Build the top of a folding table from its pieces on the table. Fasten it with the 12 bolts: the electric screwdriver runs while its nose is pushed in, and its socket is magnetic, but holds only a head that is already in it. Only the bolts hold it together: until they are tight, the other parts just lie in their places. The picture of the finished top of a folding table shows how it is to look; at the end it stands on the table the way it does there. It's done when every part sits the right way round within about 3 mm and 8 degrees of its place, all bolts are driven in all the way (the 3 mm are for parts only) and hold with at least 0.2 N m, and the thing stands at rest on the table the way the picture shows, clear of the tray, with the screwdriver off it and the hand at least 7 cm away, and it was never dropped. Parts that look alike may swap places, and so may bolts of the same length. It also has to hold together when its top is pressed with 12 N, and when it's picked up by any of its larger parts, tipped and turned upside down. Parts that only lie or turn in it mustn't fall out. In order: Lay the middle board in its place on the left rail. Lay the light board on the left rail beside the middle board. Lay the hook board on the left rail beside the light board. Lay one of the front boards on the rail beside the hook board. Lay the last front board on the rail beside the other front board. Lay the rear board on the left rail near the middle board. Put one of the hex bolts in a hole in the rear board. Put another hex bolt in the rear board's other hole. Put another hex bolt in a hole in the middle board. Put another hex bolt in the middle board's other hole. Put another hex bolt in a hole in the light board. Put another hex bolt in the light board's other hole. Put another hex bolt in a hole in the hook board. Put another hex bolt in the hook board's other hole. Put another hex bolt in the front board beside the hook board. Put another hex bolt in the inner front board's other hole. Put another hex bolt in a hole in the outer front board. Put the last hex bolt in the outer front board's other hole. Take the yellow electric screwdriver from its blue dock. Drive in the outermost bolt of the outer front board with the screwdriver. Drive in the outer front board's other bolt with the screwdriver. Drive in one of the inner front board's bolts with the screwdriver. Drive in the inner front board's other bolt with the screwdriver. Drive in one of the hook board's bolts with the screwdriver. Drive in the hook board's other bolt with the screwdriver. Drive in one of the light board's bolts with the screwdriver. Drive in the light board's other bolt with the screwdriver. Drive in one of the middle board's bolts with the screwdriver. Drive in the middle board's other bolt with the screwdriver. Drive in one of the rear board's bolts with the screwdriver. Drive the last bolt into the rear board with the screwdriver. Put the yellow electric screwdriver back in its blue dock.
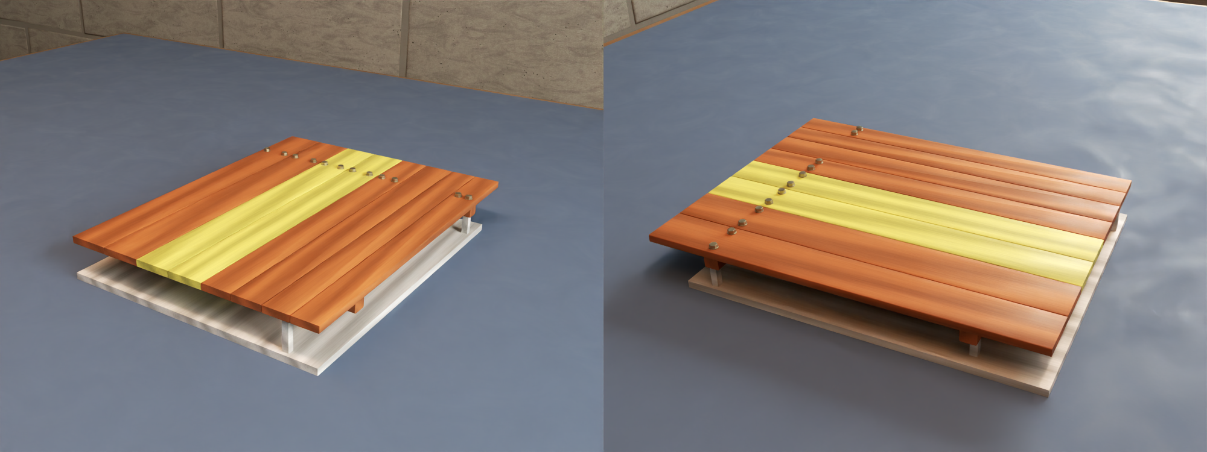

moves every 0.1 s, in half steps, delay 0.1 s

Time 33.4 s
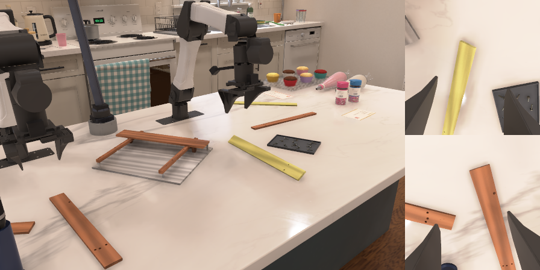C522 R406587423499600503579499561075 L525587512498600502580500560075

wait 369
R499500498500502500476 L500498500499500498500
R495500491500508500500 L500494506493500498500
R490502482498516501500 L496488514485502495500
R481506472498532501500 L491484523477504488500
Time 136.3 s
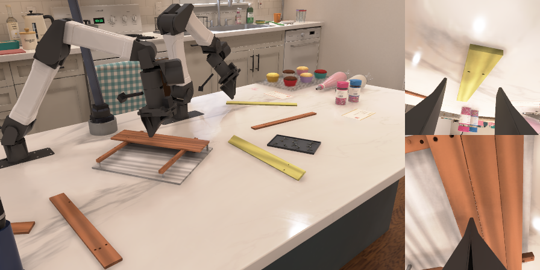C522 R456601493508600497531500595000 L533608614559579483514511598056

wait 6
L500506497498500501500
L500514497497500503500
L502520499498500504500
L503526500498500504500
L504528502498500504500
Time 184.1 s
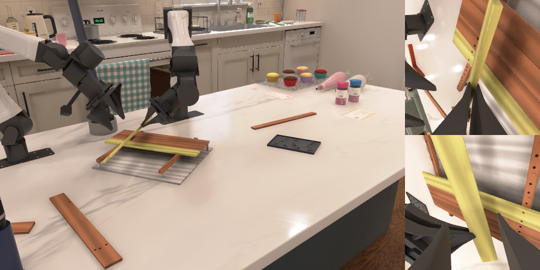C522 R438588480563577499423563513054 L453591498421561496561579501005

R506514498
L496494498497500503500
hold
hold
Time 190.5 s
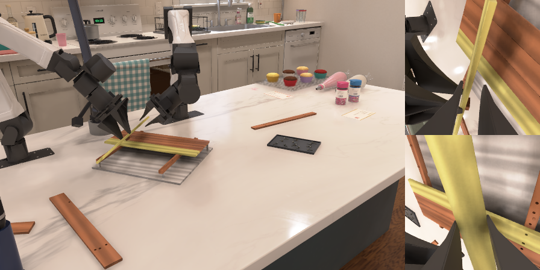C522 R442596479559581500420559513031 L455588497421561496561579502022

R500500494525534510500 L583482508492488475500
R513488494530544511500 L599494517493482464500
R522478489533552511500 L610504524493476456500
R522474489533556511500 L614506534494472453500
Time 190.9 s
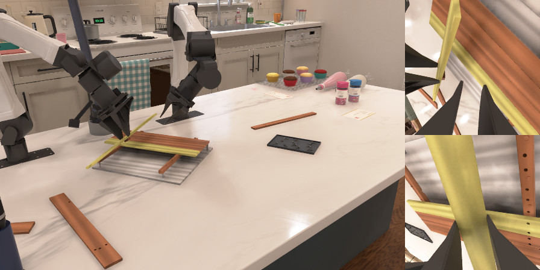C522 R443595478552586500425545547031 L475587499438577484577563508022

R522476492533558514500 L615506541495468451500
R519480494531558515500 L611506547498466452500
R520486496531556515500 L607504551501466455500
R517492496530558516500 L605498558502464453500
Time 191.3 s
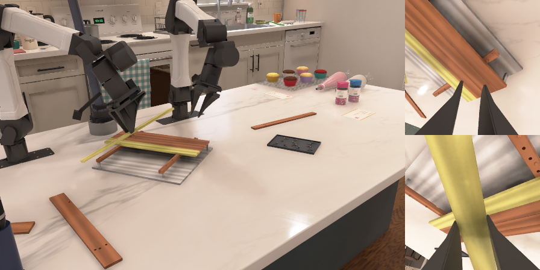C522 R446592477544590500444527578031 L495588506468590472589539523022

R519500497528558518500 L602490563503462455500
R519510497528558521500 L588486562503464461500
R517514496527558522500 L574486555503468466500
R517518496522560523500 L552490545503476476500
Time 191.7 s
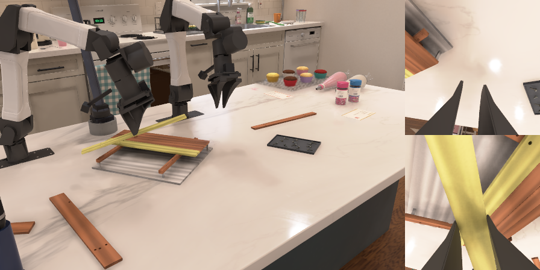C522 R450593476530595503482502598031 L516587518506595469587510548022

R519518497522558523500 L532494531501484486500
R519522497521556521500 L516498518
R517526496517550520500 L507498508500496497500
R511528498510538515500 L503498503
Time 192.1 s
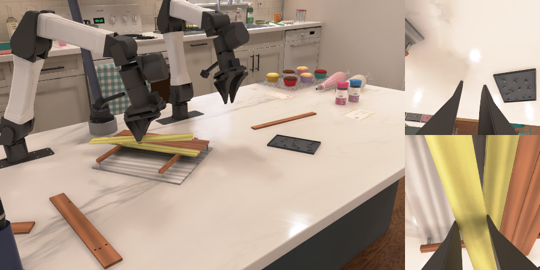C522 R453596476518598507517490598031 L520586522514595471584504554022

R510528499508526509500
R506524500
R507518499
R504510499500502500500
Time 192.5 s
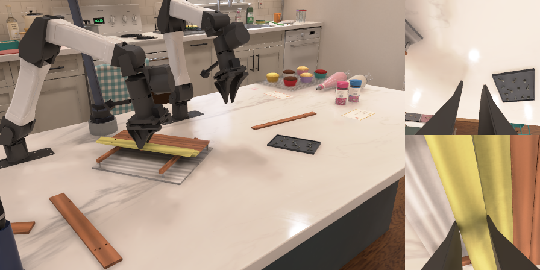C522 R454601476513599508532488594031 L520586522514595471584504554022

R502506499
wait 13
R500506500
R501508502498500501500
R501512502
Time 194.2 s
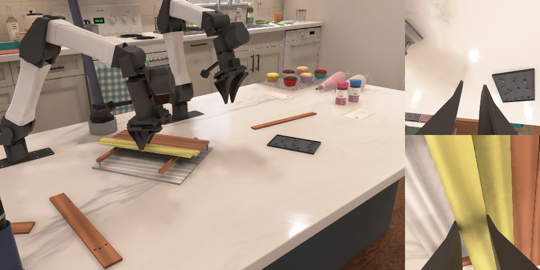C522 R454602476513599508532488594031 L520586522514595471584504554022

R501516502
R501516504
R501516504
R500512503
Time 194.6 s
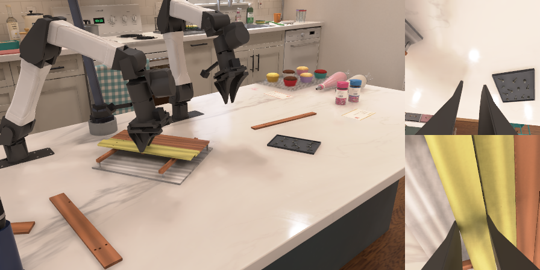C522 R454604476513599508532488594031 L520586522514595471584504554022

R498510501
hold
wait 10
R500504500
R501500502500500500514
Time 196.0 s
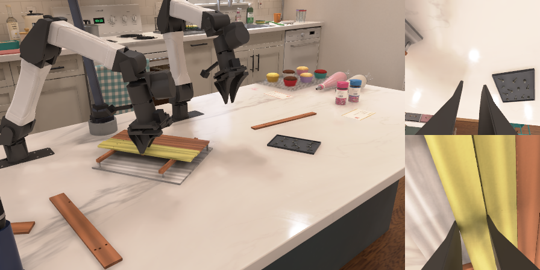C522 R454605476513599508533488594031 L520586522514595471584504554022

R503498503500500500510
hold
hold
hold
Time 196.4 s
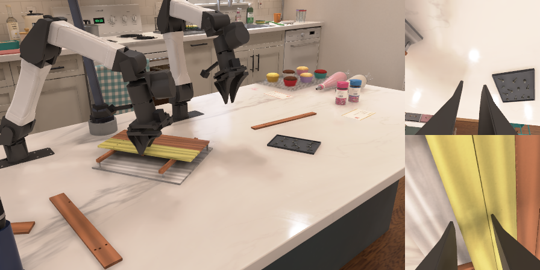C522 R454605476513599508533488594041 L520586522514595471584504554022

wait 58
R500504500
R498508501498500501500
hold
R500502500
R500488497500500500500
R499476493502502499500
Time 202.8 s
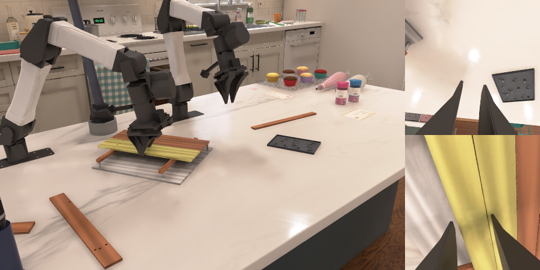C522 R454605476513599507532489594041 L520586522514595471584504554022

R497468484500508497500
R492466470499518498500
R486470446500532503500
R477480427501546504519
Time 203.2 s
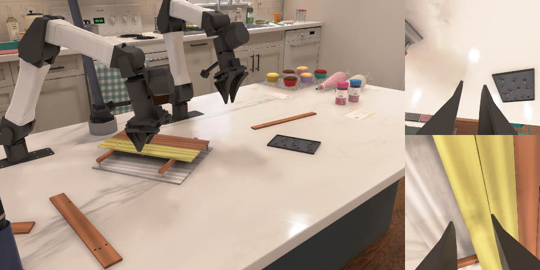C522 R453601473514599507538488592041 L520586522514595471584504554022

R467492410501558504500
R459502403501566504500
R449506401502570506500
R443504406502570506500
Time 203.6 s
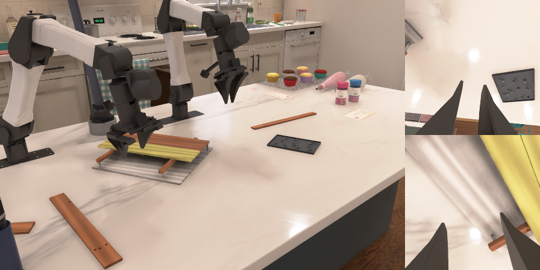C522 R448600457512599503569489571060 L520586522514595471584504554022

R439504410502570506500
R433506413501570504500
R428506417501568504500
R424506418503570503500
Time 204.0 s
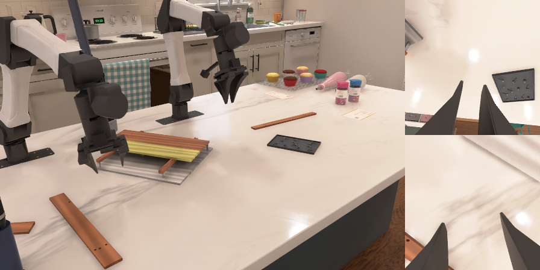C522 R436602439509600500595492531060 L520586522514595471584504554022

R421504420504570505500
R416504424502570506500
R412502431502568506500
R407504438502570506500
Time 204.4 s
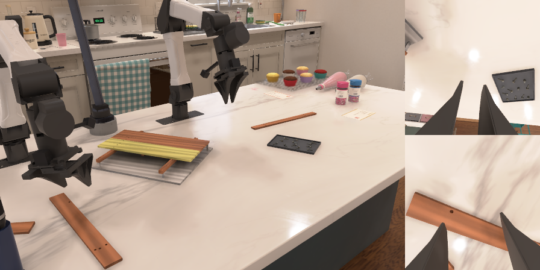C522 R419603421505600499597495477060 L520586522514595471584504554022

R404506443504570505500
R403506449504568505500
R399506453502570506500
R394506457502570506500
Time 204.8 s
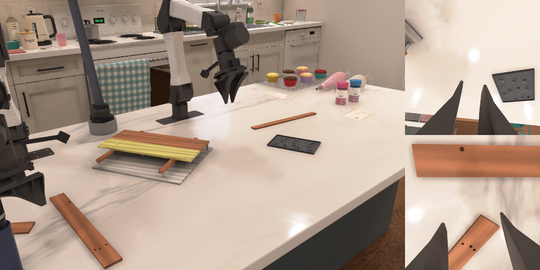C522 R400605410501600500576499434060 L520586522514595471584504554022

R389508463502570506500
R392510469504568505500
R402510478503562503500
R416506485501552504500
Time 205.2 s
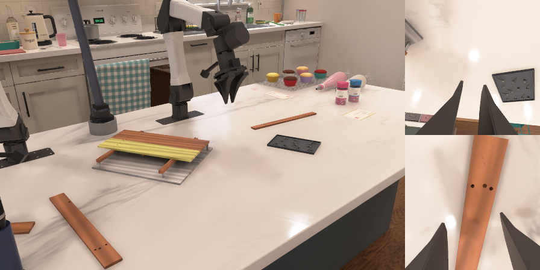C522 R382607403498600502542503409060 L520586522514595471584504554022

R437504494501538504500
R458502497501524502500
R479500500500512500500
hold
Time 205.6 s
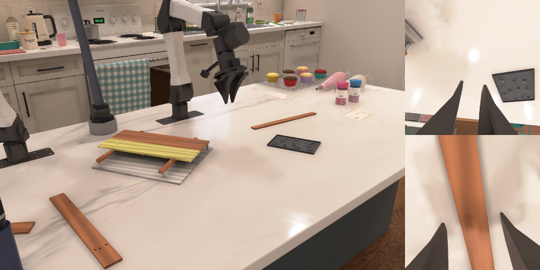C522 R369608401497600504515505401060 L520586522514595471584504554022

R496498501
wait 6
R498504501501500502500
R497514503
R494524502503502500500
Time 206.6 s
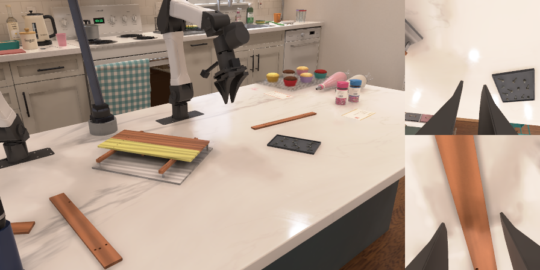C522 R369608401497600505514505401060 L520586522514595471584504554022

R498532504503500500500
R497534503
R497530503
R498522501503500500500
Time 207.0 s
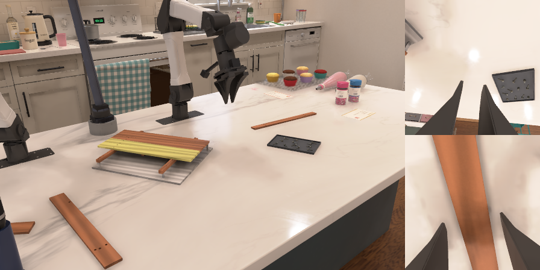C522 R368614402497600505514506401060 L520586522514595471584504554022

R498514501
R497510500
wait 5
R498506501
R500500503500500500471
R497500503
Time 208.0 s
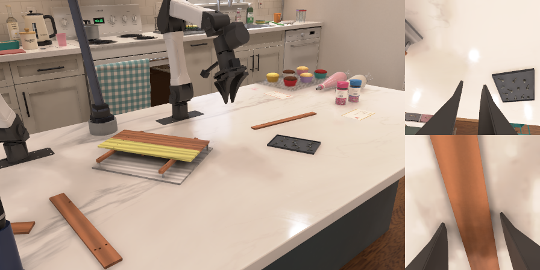C522 R368615402497600506514506401060 L520586522514595471584504554022

hold
hold
hold
R498500504503500500495
hold
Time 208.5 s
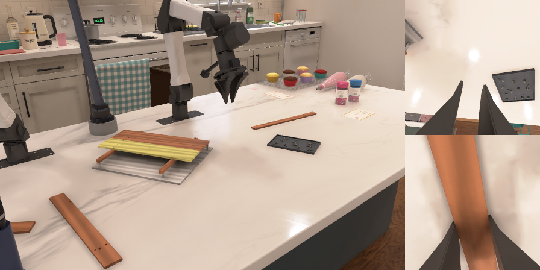C522 R368615402497600506514506401034 L520586522514595471584504554022

R500500503500500500500
hold
R497500500
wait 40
R500502500 L497502497498500501536
R497508500 L491506484495498504500
